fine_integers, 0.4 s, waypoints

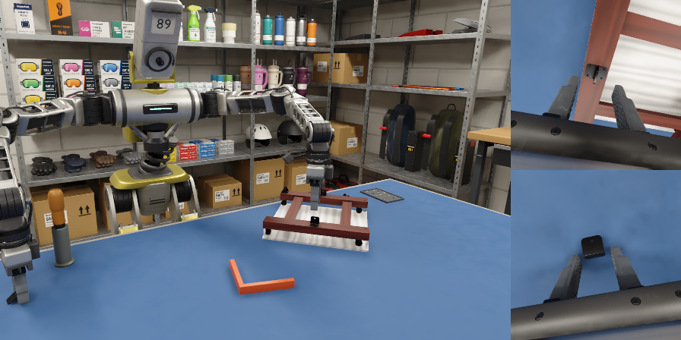R 492 -449 14, 0 0 -100, -99 -16 0, 41. L 581 300 124, 1 1 -100, -71 71 0, 46. Base. Camera 1395 -386 507, -83 49 -26, 51 86 1
49241,-44866,1399,-23883,20393,-78,4061,58116,29982,12361,-11940,28940,51,4608,0,0,0

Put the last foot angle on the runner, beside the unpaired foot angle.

49229,-44873,1377,-23892,20387,-82,3461,58118,29979,12360,-11941,28952,49,4608,1,1,-1
